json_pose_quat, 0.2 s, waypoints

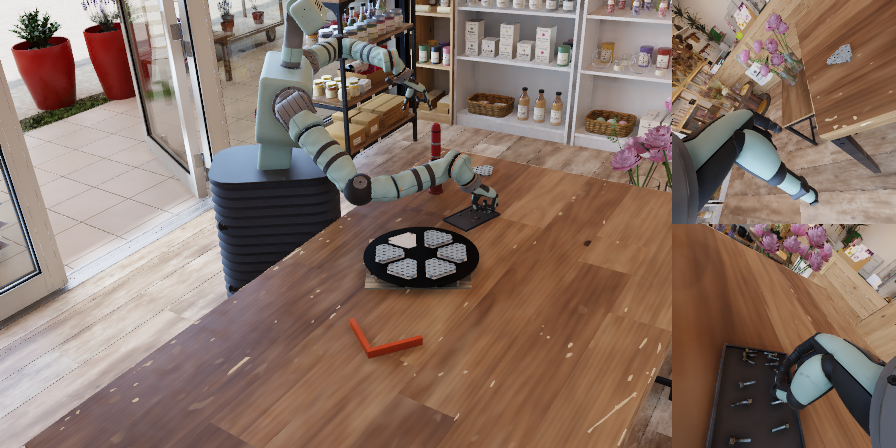R 625 -335 15, -2 13 -99, 100 -2 -3, 0, tips 15 34 90, 16 45 91, 6 37 55. L 501 262 146, 0 1 -100, -98 17 0, 61, tips 13 11 103, 13 -89 104, 5 -37 62. Base. Camera 210 -2154 1007, -2 88 -48, 100 -2 -7
{"right": {"position": [0.625, -0.335, 0.015], "rotation": [0.054, -0.712, -0.699, -0.037], "gripper": 0.000, "thumb": [0.015, 0.034, 0.090], "index": [0.016, 0.045, 0.091], "middle": [0.006, 0.037, 0.055]}, "left": {"position": [0.501, 0.262, 0.146], "rotation": [0.004, -0.643, 0.766, 0.003], "gripper": 0.061, "thumb": [0.013, 0.011, 0.103], "index": [0.013, -0.089, 0.104], "middle": [0.005, -0.037, 0.062]}, "base": [0.000, 0.000, 0.000]}

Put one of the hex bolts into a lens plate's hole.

{"right": {"position": [0.626, -0.336, 0.021], "rotation": [0.016, -0.679, -0.734, 0.008], "thumb": [0.015, 0.036, 0.089], "index": [0.016, 0.043, 0.090], "middle": [0.006, 0.037, 0.056]}, "left": {"position": [0.500, 0.262, 0.146], "rotation": [0.003, -0.644, 0.765, 0.001], "gripper": 0.060, "thumb": [0.013, 0.010, 0.103]}, "base": [0.000, 0.000, 0.001]}
